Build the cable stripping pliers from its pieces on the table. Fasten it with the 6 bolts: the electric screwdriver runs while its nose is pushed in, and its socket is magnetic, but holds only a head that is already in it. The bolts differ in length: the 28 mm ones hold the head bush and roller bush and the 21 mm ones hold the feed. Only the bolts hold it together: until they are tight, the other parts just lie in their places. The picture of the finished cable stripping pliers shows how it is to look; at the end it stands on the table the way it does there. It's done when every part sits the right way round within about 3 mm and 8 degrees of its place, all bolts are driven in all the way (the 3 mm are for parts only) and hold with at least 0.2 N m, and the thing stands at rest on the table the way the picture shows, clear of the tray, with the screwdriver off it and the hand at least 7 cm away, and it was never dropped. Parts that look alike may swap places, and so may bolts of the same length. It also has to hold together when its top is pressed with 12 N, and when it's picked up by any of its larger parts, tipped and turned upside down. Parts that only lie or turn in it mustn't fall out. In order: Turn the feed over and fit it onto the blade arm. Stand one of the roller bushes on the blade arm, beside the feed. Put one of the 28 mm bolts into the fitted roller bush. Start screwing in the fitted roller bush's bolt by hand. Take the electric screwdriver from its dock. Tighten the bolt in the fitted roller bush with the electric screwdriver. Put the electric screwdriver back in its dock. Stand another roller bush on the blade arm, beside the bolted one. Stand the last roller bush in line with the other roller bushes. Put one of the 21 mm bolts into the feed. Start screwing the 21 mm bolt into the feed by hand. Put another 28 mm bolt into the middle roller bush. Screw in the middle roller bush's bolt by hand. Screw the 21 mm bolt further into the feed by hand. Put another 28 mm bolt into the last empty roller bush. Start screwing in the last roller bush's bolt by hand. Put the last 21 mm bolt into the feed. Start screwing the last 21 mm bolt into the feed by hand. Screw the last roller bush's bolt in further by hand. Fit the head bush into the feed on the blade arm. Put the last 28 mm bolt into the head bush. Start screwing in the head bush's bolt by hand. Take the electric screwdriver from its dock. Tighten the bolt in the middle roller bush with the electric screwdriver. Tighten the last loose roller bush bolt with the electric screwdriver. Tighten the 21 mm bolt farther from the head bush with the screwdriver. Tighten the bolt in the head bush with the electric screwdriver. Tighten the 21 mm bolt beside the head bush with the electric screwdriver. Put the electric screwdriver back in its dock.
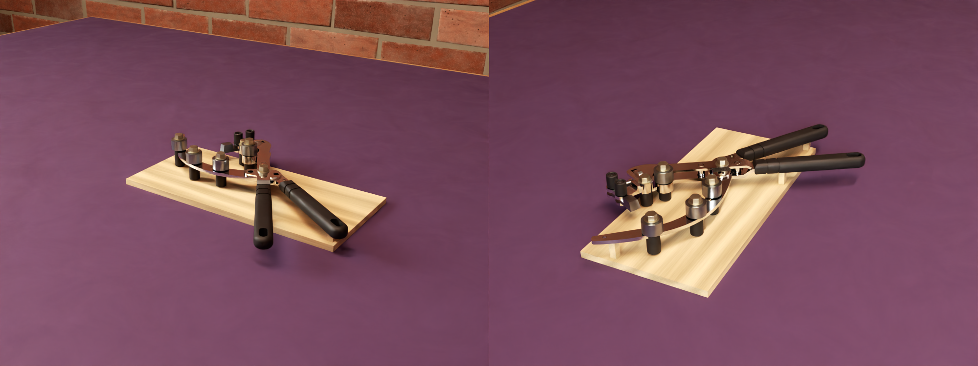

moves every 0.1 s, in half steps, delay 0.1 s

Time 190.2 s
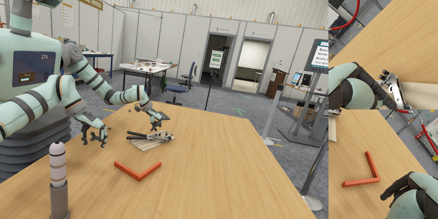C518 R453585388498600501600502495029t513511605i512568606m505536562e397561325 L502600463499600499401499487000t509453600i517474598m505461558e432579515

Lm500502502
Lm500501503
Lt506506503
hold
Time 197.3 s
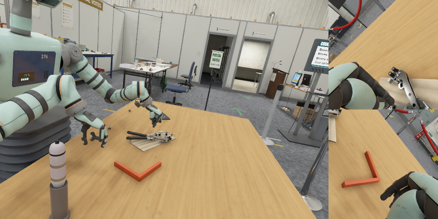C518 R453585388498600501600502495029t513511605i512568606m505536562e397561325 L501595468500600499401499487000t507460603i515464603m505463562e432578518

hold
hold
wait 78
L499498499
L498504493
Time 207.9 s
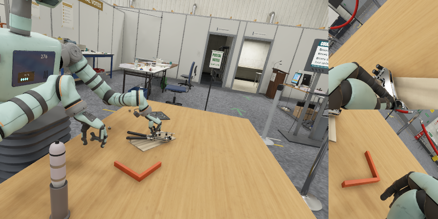C518 R453585388498600501600502495029t513511605i512568606m505536562e397561325 L502606463500600499401500487000t509462604i515463604m505463561e430581516

L500500503i507530477
L503492503t505508504i497485507m500500497
L499482501m500502500
L496472504m500502501
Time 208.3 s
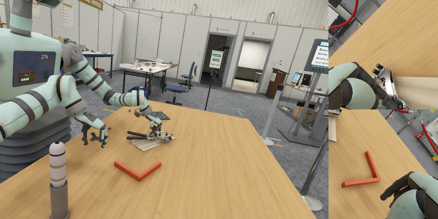C518 R453585388498600501600502495029t513511605i512568606m505536562e397561325 L502606464499600499401499487000t507456602i517472599m505462559e430580516

L493462510t506507503m500502502
L494454516e509488511
L495454520m500501502
L496466516
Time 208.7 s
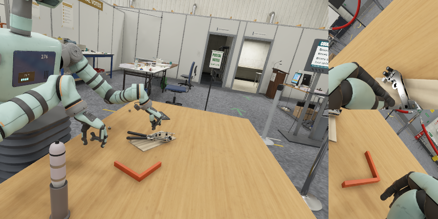C518 R453585388498600501600502495029t513511605i512568606m505536562e397561325 L501598466500600499401500487000t507458603i516466602m505463561e431579517

L497480509
hold
hold
hold
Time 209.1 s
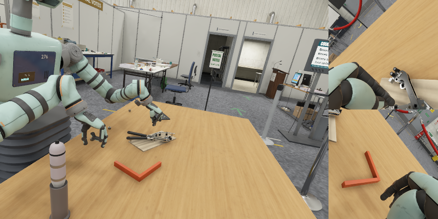C518 R453585388498600501600502495029t513511605i512568606m505536562e397561325 L501595468500600499401499487000t506460603i515465603m505464561e432578518

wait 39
Lt505503501
Lt504505502i499492503m500500502
Lt503515504i498481505m499499512
Lt504526504i499466505m499490529
Lt502539501i503458502m499465540
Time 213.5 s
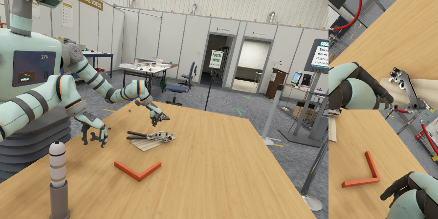C518 R453585388498600501600502495029t513511605i512568606m505536562e397561325 L501595468499600499401499487000t508467605i514454606m505464569e432578518

Lt504534498i506465497m501453530
Lt503527496i505477496m501461515
Lt503516497i503487497
Lm501488500
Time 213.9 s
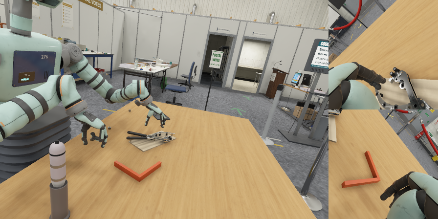C518 R453585388498600501600502495029t513511605i512568606m505536562e397561325 L501595468499600499401499487074t512505605i519417606m505419605e432578518

hold
hold
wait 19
Lt500497501i501501500
Lt500489501i501506501m500506500
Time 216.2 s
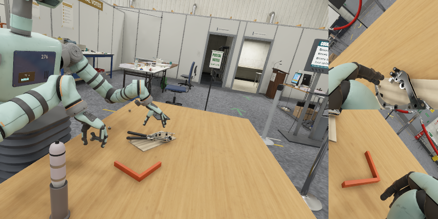C518 R453585388498600501600502495029t513511605i512568606m505536562e397561325 L501595468499600499401499487080t513511603i520412605m506410605e432578518

L496496502500502500500t500484501i500511501m500512500
L490496502500510500500i500509500m500512500
L482496505500518500500t500489500m500512500
L475496507500524500500t500488500i500506499m500512500
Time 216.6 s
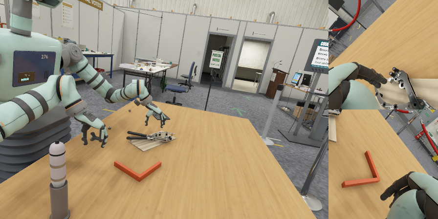C518 R453585388498600501600502495029t513511605i512568606m505536562e397561325 L500595468499600499400499493060t513495604i520424606m506422605e431578521

L471496508500530500500t500487500i500509499m500512500
L468496508500536500500t500494500i500510500m500512500
L468494508500536500500t500497500i500511500m500505500
L468494508500536500500t500497500i500505500m500505500
